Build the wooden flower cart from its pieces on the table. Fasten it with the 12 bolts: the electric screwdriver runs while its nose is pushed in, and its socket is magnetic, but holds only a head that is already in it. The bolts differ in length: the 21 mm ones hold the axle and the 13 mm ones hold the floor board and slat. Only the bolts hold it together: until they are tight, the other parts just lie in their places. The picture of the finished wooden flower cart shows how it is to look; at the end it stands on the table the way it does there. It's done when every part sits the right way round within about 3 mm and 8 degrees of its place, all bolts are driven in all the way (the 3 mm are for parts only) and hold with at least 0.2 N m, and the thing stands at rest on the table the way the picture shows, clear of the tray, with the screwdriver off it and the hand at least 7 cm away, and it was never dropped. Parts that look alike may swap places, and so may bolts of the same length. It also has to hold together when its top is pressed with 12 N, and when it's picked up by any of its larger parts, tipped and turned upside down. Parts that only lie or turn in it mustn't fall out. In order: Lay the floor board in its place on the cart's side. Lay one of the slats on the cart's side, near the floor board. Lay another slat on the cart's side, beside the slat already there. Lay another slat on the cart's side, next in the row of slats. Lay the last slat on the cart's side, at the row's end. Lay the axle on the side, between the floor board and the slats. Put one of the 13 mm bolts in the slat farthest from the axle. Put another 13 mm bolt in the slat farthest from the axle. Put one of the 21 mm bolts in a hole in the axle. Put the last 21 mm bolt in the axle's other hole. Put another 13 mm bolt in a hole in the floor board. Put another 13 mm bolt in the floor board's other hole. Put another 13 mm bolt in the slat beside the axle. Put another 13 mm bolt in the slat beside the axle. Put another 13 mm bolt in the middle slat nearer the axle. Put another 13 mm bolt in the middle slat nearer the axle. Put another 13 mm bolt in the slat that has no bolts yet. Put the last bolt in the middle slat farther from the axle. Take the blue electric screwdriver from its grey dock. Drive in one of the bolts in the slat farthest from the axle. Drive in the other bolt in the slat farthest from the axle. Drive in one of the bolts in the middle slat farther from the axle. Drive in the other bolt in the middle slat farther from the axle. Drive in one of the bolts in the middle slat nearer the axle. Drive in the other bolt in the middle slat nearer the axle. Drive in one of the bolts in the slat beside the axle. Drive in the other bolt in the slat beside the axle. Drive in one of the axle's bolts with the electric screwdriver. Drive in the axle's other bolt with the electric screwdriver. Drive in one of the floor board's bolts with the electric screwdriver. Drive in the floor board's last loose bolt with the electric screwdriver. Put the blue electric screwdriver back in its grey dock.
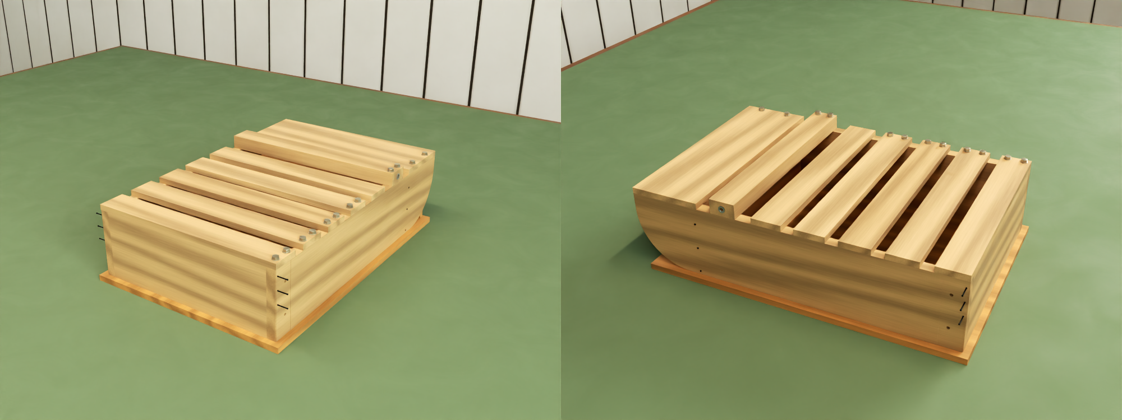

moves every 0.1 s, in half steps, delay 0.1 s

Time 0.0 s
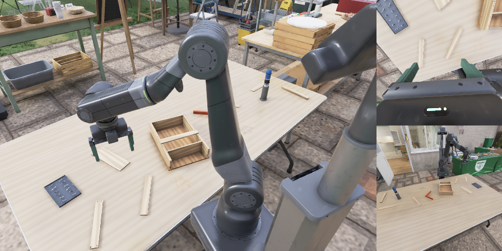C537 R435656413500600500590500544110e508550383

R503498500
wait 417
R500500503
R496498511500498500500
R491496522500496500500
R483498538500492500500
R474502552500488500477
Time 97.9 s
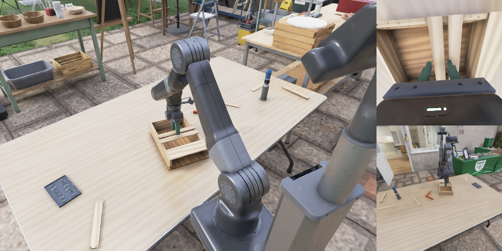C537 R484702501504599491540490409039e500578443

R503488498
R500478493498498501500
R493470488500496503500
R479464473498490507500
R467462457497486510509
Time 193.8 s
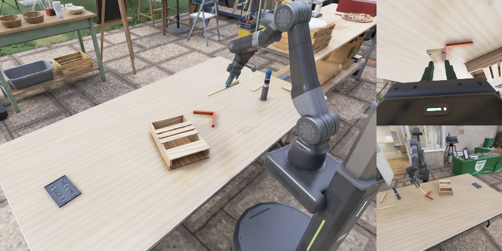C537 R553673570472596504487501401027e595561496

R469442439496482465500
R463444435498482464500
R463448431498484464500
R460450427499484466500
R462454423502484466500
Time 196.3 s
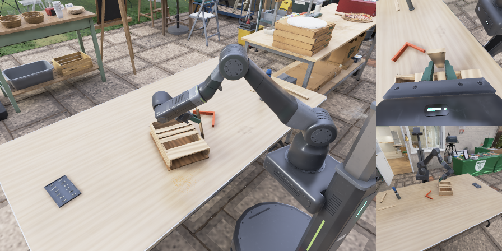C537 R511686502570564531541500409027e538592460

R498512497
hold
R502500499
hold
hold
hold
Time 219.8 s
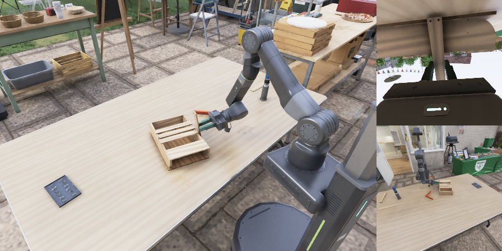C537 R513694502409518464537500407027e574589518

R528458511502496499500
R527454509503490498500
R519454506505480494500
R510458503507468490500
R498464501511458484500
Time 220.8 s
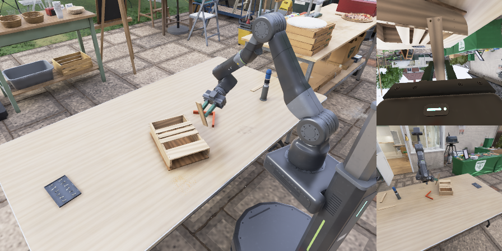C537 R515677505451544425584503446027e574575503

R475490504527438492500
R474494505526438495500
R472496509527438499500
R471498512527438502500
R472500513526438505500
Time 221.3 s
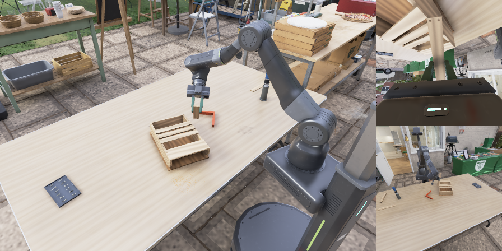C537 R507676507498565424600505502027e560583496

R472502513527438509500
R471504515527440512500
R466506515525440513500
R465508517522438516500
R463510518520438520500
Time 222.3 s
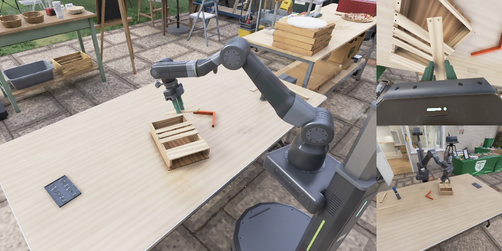C537 R488682516529594479536509593027e544591481

R464524512505440529500
R466526511499440528500
R470530507498444527500
R474530505495450524500
R478530501494458519500
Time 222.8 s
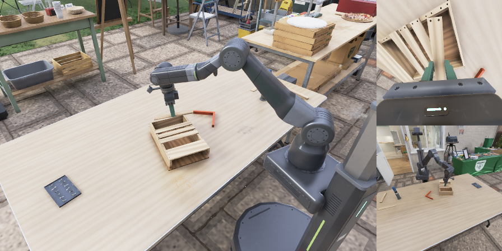C537 R479688518513599491485511598027e543591480

R486534501495470514500
R494532499497482510500
R500524500
R502518499
R502514499500500500500
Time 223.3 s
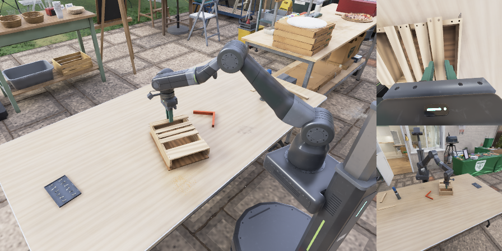C537 R475697519504599490460511591027e541595481

R502508499
hold
hold
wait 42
R506500501
R508502504
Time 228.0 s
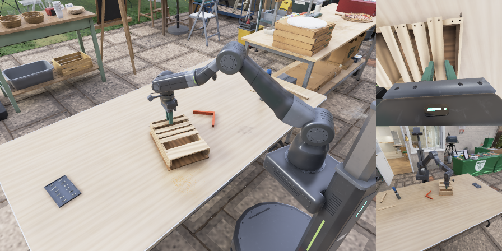C537 R475699519505599489460512591027e541595481

R507504502
R503504500
R502504499
R503502500
R503502500
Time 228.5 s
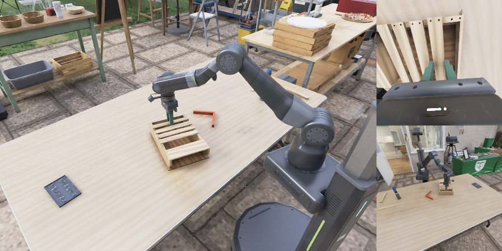C537 R476701519505599489460512591027e541596482

R502502499
R502502499
hold
R502498499
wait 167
R504498499500500500515
R504498499500500500512
hold
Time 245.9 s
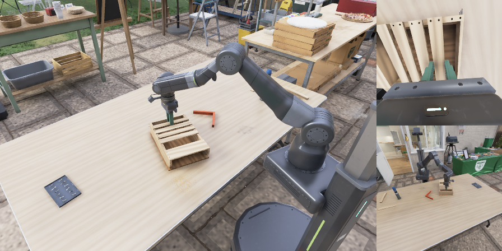C537 R476701519505599490460511591027e541596482

hold
hold
hold
R502496499
R502492499
R503484500
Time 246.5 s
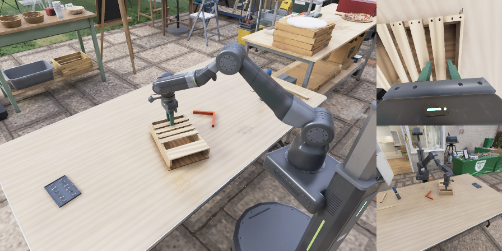C537 R476701519505599489460512591039e541596482

R508478501
R517474502501500502461
R532476503504500502500
R548482504505500504500
R565490503505500504500
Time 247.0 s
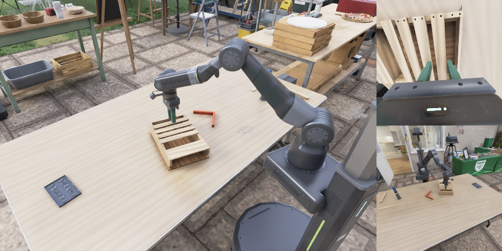C537 R480696520504600491460509591039e546588481

R578496504507500502500
R582496506507500502500
R579498505507500502500
R570504507507500502500
R556512505507498502500
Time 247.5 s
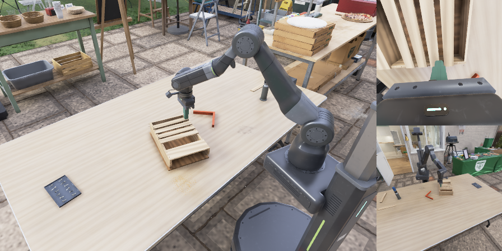C537 R498695522501600496460504592000e555578480

R536520505
R521528502503500500500
R510528500
R506524498
R502514499
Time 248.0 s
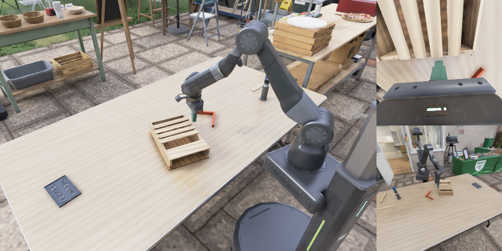C537 R507701523500600500460500591000e557577481

R500508497
hold
hold
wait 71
R499498498
R498498497
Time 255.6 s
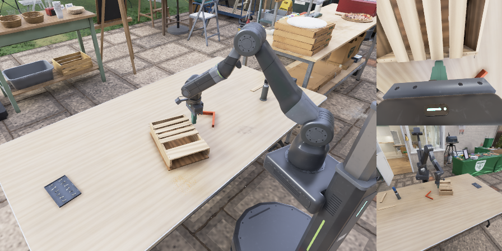C537 R507704522500600500460500591000e556578482

R498498497
R498498497
R498498497
R498498497
hold
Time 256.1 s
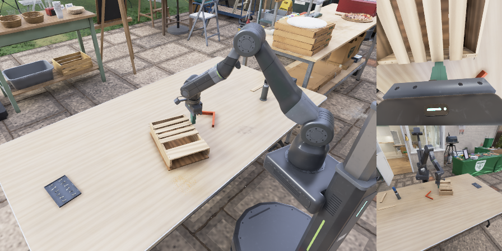C537 R506704522500600500460500592000e555578481

R500500497
R499500498
hold
R500498497
hold
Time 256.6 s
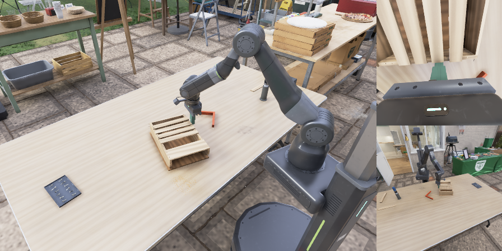C537 R505704522500600500460500592000e555579481

R502498499
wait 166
R503496500
R503494500
R504488502
R503478508
R496472515
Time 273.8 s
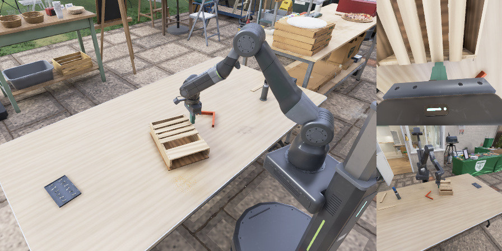C537 R505703522500600500460500591000e556578481

R482472523
R466478531
R455490537
R451500535
R456506528
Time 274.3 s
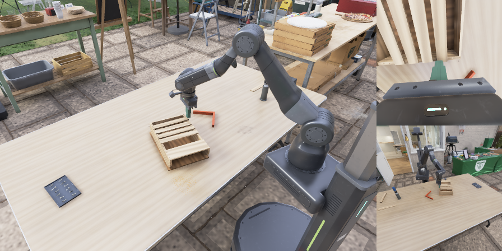C537 R497698530500600500460500592000e552583484

R470508520
R484514512
R494516505
R498514501
R503506500
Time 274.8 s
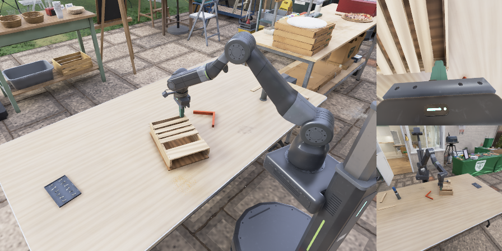C537 R490702534500600500460500591000e549588487

hold
hold
hold
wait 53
R504500495
hold
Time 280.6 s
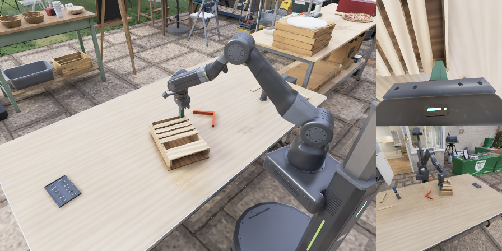C537 R490702533500600500460500591000e549588487

R504498495
R504498495
R505498496
R503498498
R503496498
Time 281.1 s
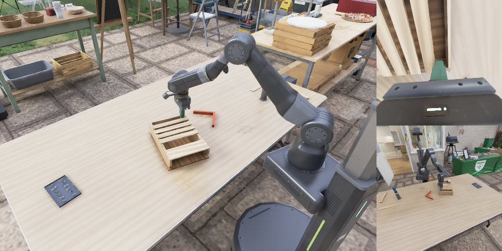C537 R491703533500600500460500591000e549588486

hold
hold
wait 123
R502494499
R500488500
R506476505
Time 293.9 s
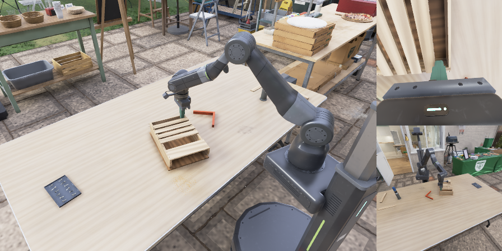C537 R491702532500600500460500591000e549587486

R514468512500500497500
R527460522501498494500
R538458534502496493540
R556460548506496491540
R572466559506496488540
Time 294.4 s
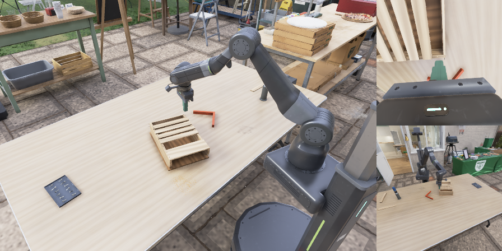C537 R497693539504600502458500591000e553584487

R582474566506496485540
R587480569508494484540
R589484571508494484540
R589486571508494484538
R589488571509494486500
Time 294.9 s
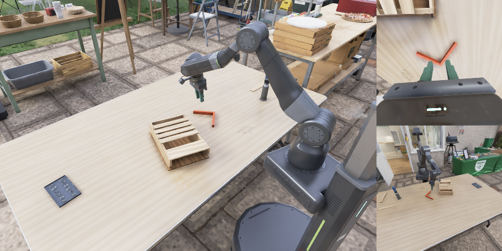C537 R521687559518598509453500588048e562580496

R590490570509494486500
R591492571509494486500
R591494574509494486500
R590498572508494484500
R589502571509494486500
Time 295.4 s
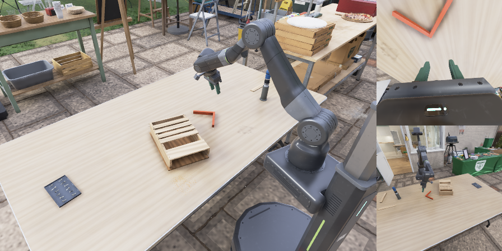C537 R542685577529594517449500586048e568580503

R586504568509494486500
R585506566509494486500
R585508569509494486500
R587508572510494487500
R586508573510492487500
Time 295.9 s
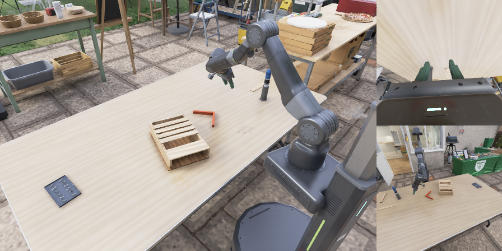C537 R565687596539588526444501583048e575583513

R583508570510494487500
R579508571512494486500
R580510572512494486500
R580514572510494487500
R580518570510494487500
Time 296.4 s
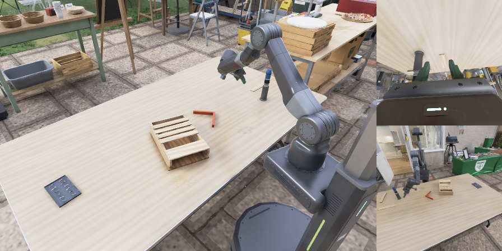C537 R588691618549579537439500579048e585591527

R582524568512492486500
R585530569512492486500
R583530567510494487500
R579530565512494489500
R566534558512494489500
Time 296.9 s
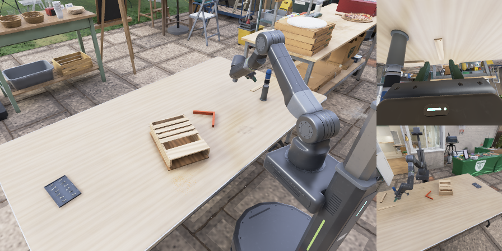C537 R610698637555569547435501576048e594603539

R552540546512494489500
R536538531510496493500
R522532519
R512522509
R504516502
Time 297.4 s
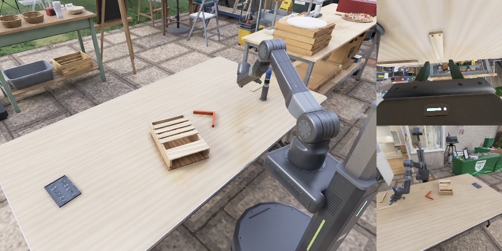C537 R619707645557563552433500574048e599612545

R499508498
hold
hold
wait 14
R503502500
R505510504
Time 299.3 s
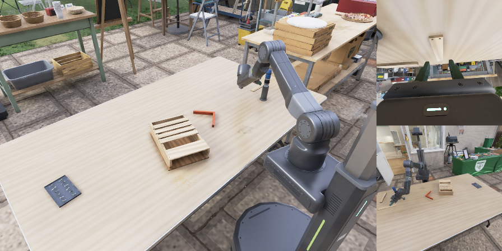C537 R619709646557563552433500574048e599614546

R509520508499498498500
R512526509
R514528509
R514526509
R512522506
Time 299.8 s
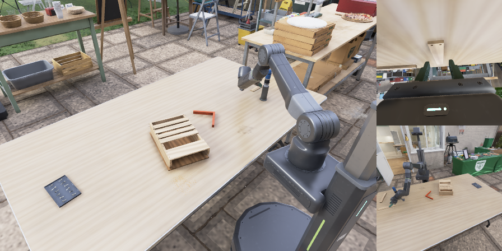C537 R622715648557563552432501573048e601620548

R506514505
R502510503
R502506499
R500502497
hold
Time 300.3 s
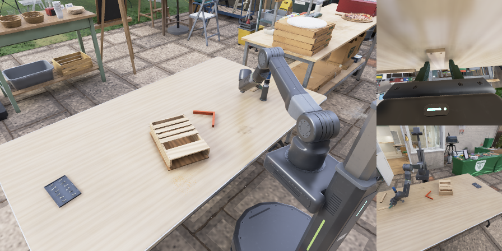C537 R624719650557563552432501573048e602624550

R499498498
R499498498501500502460
R499498498501500502460
R500498497500500500460
hold
hold
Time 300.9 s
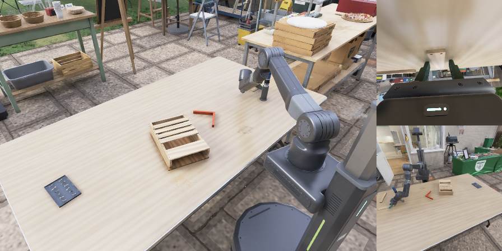C537 R624719650557563553432500573048e602624550

R500498497502500499466
hold
R499498498500500500500
hold
hold
